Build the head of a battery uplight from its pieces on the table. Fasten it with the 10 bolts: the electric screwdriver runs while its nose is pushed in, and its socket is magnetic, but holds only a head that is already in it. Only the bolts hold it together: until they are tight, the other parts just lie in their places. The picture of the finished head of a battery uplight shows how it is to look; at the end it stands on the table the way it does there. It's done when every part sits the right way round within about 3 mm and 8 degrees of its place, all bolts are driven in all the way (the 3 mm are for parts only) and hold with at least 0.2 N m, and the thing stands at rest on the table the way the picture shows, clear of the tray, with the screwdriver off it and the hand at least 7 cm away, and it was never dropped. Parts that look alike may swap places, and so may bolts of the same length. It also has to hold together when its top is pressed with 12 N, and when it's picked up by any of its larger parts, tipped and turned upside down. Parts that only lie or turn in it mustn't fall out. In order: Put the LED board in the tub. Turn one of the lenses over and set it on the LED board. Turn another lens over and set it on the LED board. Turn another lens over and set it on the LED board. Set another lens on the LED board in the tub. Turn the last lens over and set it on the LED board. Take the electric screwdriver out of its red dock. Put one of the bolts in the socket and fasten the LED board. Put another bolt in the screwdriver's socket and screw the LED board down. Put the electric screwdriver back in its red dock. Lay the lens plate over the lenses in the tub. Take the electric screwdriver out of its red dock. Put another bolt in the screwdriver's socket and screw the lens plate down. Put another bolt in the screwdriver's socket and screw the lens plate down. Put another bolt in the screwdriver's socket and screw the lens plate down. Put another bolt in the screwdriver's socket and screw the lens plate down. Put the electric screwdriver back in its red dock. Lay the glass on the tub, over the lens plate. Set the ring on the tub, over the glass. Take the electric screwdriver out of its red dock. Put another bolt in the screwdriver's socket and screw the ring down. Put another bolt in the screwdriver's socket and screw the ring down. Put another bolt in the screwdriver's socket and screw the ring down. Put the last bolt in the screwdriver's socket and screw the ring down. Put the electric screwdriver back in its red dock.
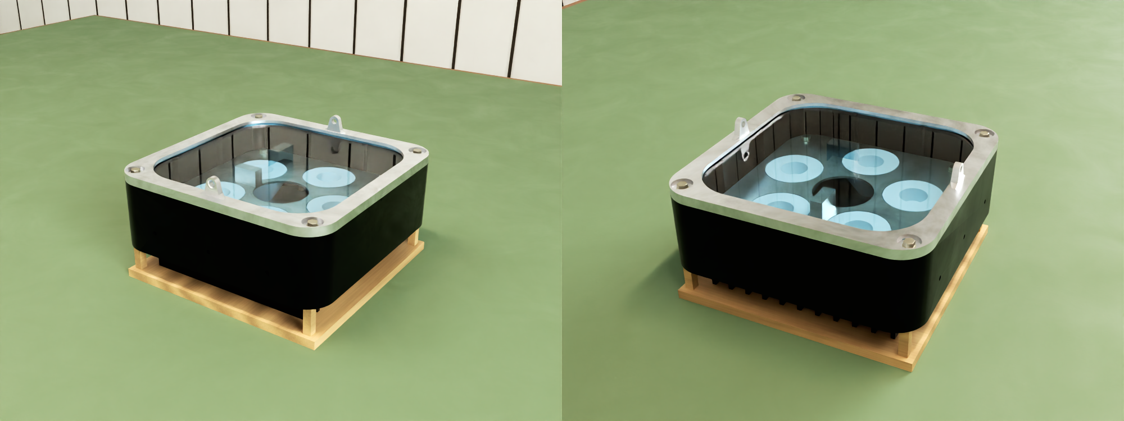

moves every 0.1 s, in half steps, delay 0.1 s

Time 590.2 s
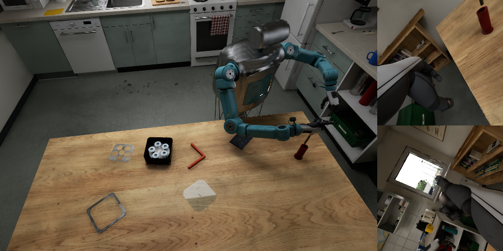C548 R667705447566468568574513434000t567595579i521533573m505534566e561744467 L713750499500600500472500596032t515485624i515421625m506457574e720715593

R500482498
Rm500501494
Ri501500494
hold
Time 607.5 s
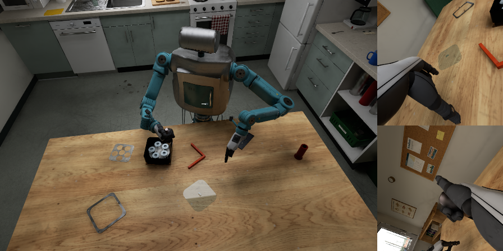C548 R482702421595469493497514401000t567595579i521531570m505532562e426742514 L551750420500600500556500583071t515512623i515395624m506457574e628715475

hold
hold
hold
hold
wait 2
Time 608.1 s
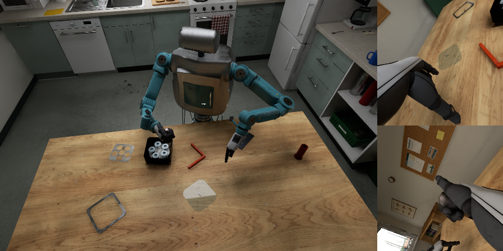C548 R482702421595469493497514401000t567595579i521531570m505532562e426742514 L551750420500600500556500583071t515512623i515395624m506457574e628715475

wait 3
R499500504 L501502502500504500500t500496501i500504501
R495500511500496500500 L504504507500510500500t500491501i500510501
R486500521500490502500 L509510515502522500500t500486501i500513501
R477500540498484501500 L512516524503538503500t500487498i500509498
R467498556498478500500 L517520531505548503500t500489493i500509490
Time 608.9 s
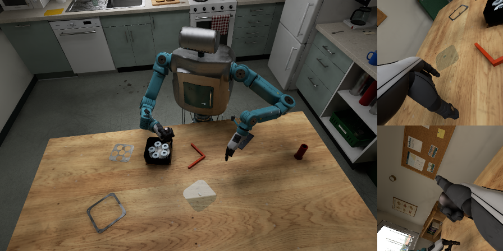C548 R481702424595469497501514401000t567595579i521531570m505532562e425743516 L552751422500600500563500578056t515503624i515406626m506457574e630713477

R462498567498474500500 L522520537506554501500t500488486i501512483
R459496572498472501500 L524522537506556501500t501490485i501511485
R456498573498472501500 L522524537506556501500t501490489i501510492
R458498574496472501500 L522524537506558501500t501488495i501510498
